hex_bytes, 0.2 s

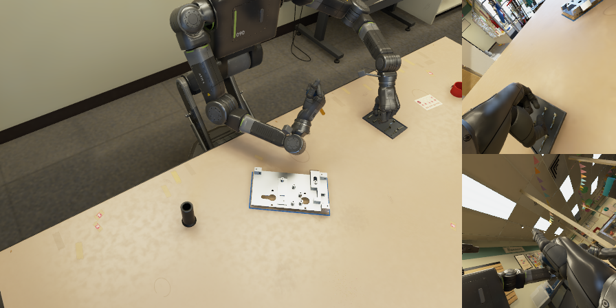R 259 809 1001, -21 -38 90, 84 -54 -3, 0, tips 67 94 79, 21 46 83, 5 40 80, -12 36 75, -29 46 77. L 586 1042 1051, -1 100 2, -10 -2 100, 6, tips 18 -32 107, 18 -61 108, 6 -44 74, -10 -40 66, -22 -39 60. Base. Camera 1057, 0 77 64, 100 0 0

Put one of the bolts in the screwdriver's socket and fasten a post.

800800800800800800FFF8008008008008008008008008008008008008008008008037FF804800800800F07800800800800800800800800800800800800800800800800800800
